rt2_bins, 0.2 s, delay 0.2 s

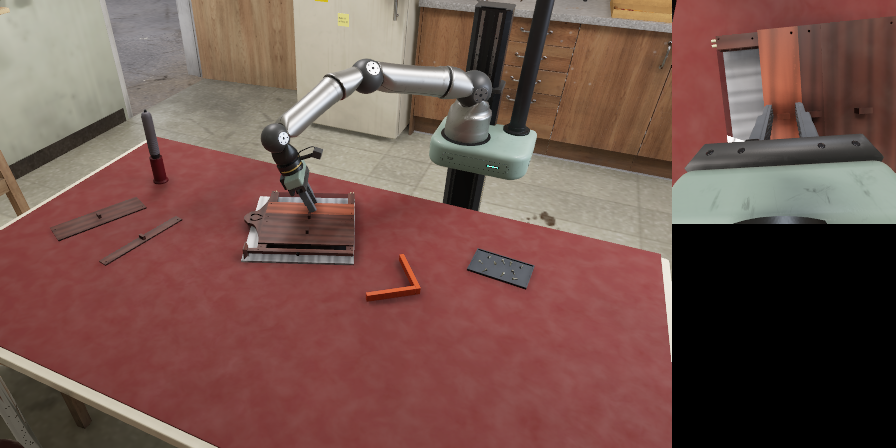R 594 -309 807, -15 38 -91, 92 38 0, 32. Base. Camera 1682 259 1616, -74 -34 -58, -41 91 0

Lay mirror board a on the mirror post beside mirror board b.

0 129 128 133 128 128 127 181 128 128 128
